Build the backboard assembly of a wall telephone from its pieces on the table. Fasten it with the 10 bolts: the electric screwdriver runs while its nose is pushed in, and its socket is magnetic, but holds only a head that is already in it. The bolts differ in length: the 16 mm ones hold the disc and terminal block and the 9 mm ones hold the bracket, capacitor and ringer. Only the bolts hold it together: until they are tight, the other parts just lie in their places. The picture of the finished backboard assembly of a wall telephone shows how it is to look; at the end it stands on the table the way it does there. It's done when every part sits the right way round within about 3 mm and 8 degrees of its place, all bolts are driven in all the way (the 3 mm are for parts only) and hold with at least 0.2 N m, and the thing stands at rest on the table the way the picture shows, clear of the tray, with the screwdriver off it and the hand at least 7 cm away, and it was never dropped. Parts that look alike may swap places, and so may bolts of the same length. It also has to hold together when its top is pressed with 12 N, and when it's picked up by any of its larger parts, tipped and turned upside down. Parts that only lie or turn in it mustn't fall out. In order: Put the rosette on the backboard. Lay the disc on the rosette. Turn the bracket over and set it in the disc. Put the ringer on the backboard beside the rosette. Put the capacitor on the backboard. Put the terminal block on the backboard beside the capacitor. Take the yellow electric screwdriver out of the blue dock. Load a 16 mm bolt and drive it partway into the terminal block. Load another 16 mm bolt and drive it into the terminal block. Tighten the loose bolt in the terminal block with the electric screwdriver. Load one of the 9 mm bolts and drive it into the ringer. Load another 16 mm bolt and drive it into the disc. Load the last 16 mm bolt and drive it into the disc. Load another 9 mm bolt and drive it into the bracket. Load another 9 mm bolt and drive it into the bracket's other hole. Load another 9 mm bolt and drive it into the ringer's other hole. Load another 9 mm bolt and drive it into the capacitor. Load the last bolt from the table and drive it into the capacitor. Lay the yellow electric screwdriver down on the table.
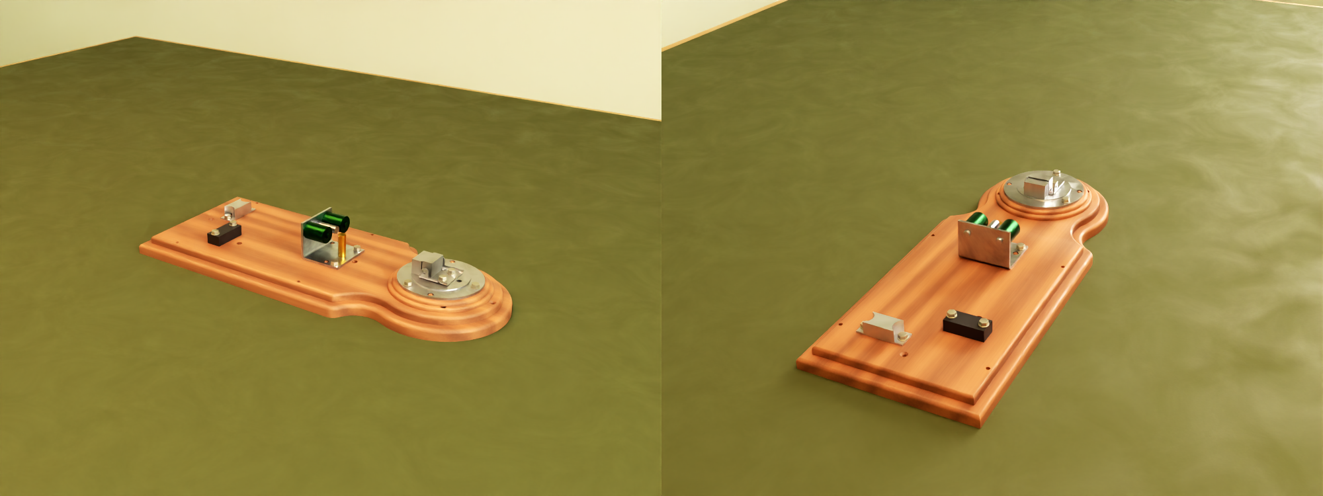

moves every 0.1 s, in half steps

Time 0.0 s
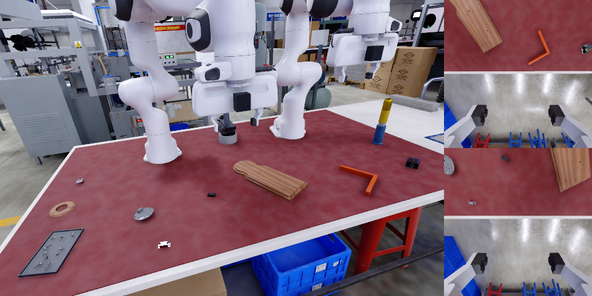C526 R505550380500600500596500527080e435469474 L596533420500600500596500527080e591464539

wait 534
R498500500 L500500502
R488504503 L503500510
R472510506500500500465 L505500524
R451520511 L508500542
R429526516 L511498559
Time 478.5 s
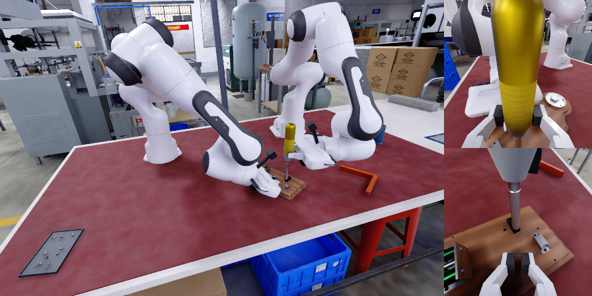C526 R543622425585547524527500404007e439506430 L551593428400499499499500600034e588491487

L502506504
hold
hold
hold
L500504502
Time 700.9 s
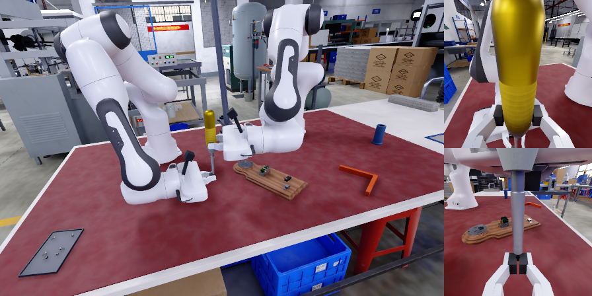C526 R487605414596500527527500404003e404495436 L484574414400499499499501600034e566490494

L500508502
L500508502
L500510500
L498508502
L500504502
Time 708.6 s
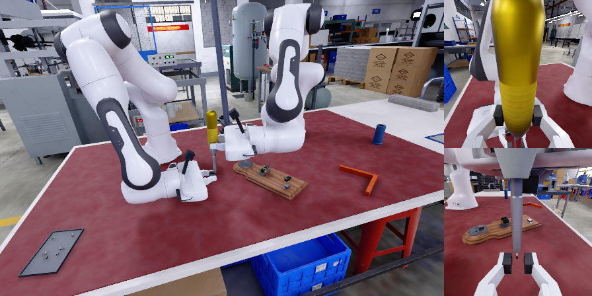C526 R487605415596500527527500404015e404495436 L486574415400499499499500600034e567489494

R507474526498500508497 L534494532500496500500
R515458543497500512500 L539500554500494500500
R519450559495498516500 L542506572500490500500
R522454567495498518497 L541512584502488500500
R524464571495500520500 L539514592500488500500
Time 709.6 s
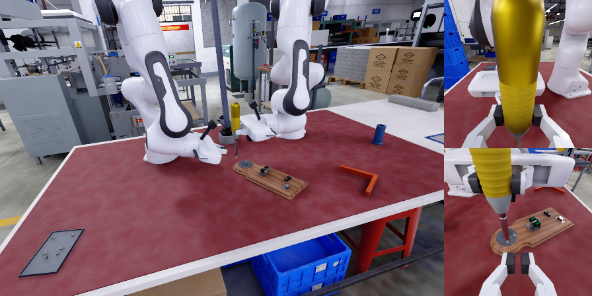C526 R498600448591534525527500404008e425470468 L507581457403499476476500597034e577472514

R526580573495500520500 L528528565500492502500
R524582563495500518500 L518532541500496502500
R517576549497500514500 L509532523500498500500e483514477
R510564535499500512500 L505526510
R505546522498500508500 L500518504
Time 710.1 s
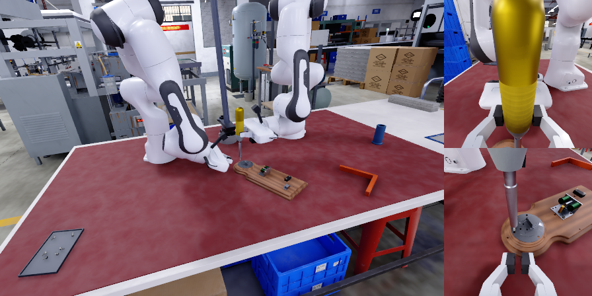C526 R502619462586546524527500404008e429482448 L511589466404499473473500596034e575474512

R503524510 L500510500
R500510502
hold
hold
hold
R500500500
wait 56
L502500500
L502502500
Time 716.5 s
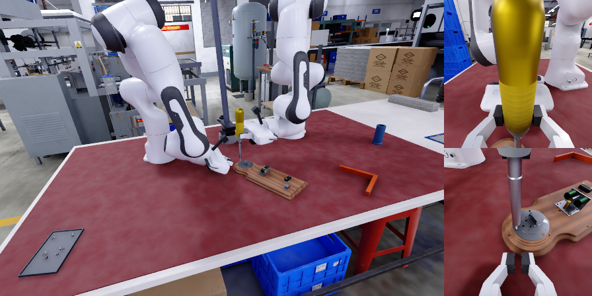C526 R502621463585547524527500404008e430485445 L511589466404499473473500596034e574475511

hold
hold
L498502500
L498504500
L500504500
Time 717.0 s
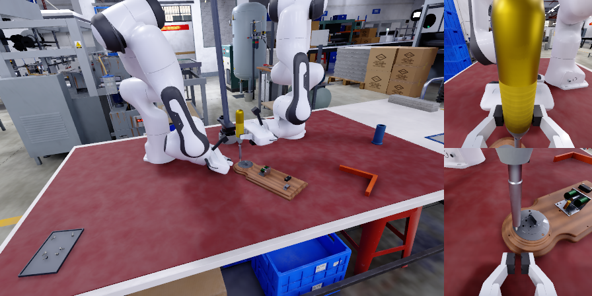C526 R502621463585547524527500404008e430485445 L511591466404499473473500596034e574475509

L502502498
L500502498
L500502500
hold
hold
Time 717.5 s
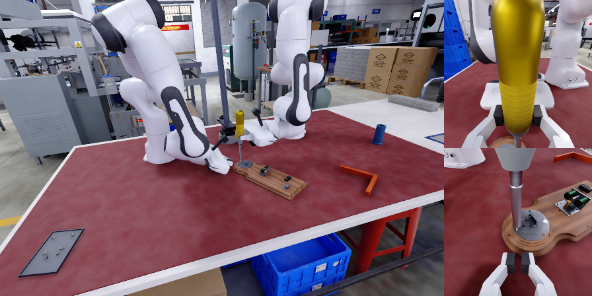C526 R502621463585547524527500404008e430485445 L511591466404499473473500596034e574476509

L500500500
hold
hold
hold
hold
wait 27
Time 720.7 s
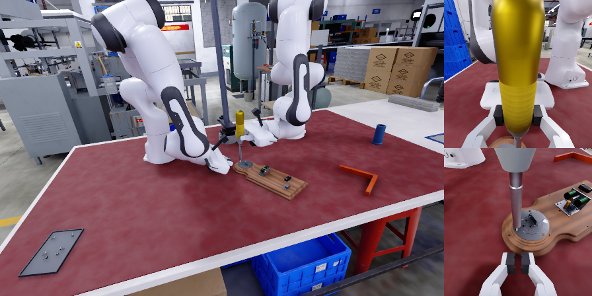C526 R502621463585547524527500404008e430485445 L511591466404499473473500596034e574476508

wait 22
L500500500
hold
L500502500
L500502500
L500504500
hold
L500502500
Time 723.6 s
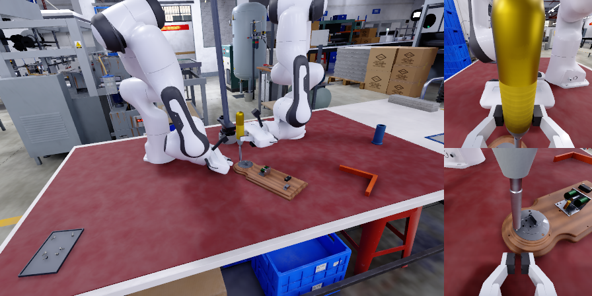C526 R502621463585547524527500404008e430485445 L511592466404499473473500596034e573477507

L498502500
hold
L500502500
hold
L500504500
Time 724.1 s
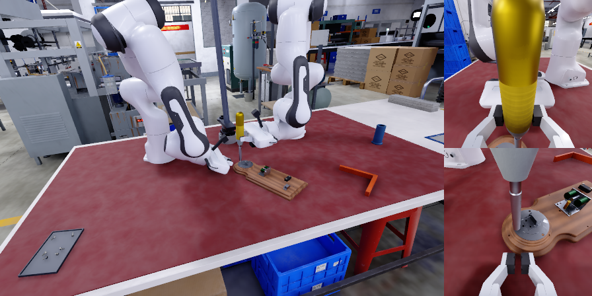C526 R502621463585547524527500404008e430485445 L511593466404499473473500596034e573477507

hold
L500504502
hold
hold
hold
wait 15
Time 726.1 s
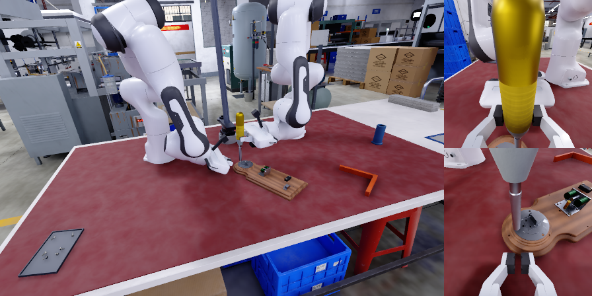C526 R502621463585547524527500404008e430485445 L511593466404499473473500596034e573477507

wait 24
L500504502
hold
L500506500
hold
L500506500
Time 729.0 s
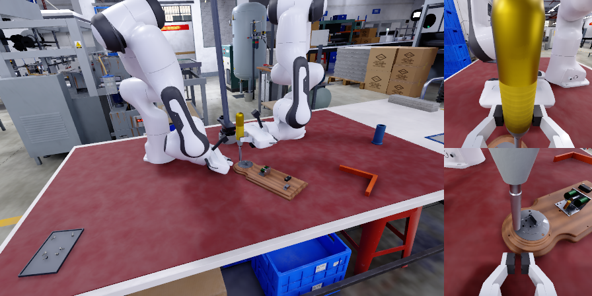C526 R502621463585547524527500404008e430485445 L511593466404499473473500596034e573477506

hold
L500506502
hold
hold
hold
